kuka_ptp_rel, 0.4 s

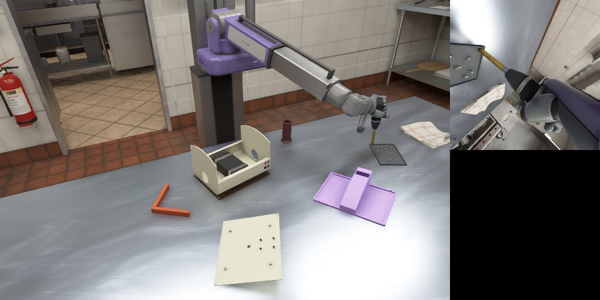R joints -17 75 267 73 -82 160, 719 431 149, 39 90 -19, -90 33 -28, 0, tips 36 65 102, 19 32 76, 5 29 74, -8 26 68, -19 29 64. Torso joints 692. Base. Camera 1534 -532 711, -80 26 -53, 35 94 -6

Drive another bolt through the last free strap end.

PTP_REL {A1 -0.01, A2 -0.07, A3 -4.4, A4 0.01, A5 0.03, A6 -0.08}
